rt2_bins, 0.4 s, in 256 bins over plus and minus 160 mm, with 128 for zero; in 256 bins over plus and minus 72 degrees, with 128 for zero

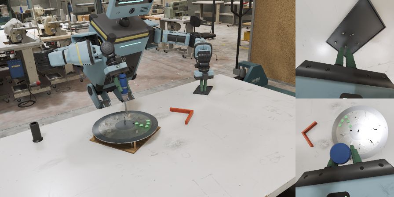R 497 -314 190, 51 0 -86, 0 -100 0, 34. L 557 253 29, 0 0 -100, 59 80 0, 8. Base. Camera 1489 -1026 645, -69 60 -39, 67 74 -6

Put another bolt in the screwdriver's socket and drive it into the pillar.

0 129 127 128 128 128 128 255 128 128 126 128 128 128 235 128 128 128
